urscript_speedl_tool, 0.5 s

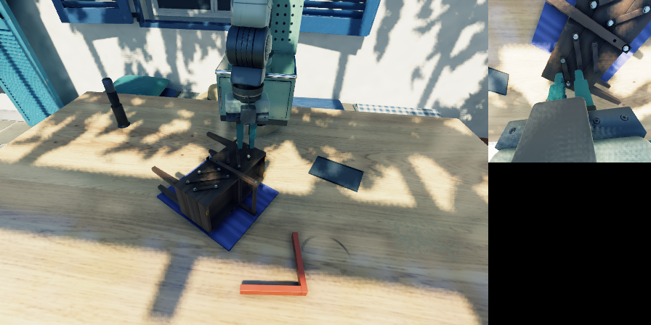R 8 348 475, -1 100 -2, -100 -1 -6, 19. Camera 502, 1 66 75, 100 -1 0

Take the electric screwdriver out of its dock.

speedl(in_tool([-0.109, 0.153, -0.068, 0.00, 0.00, 0.05]), a=5)
rq_move(188)
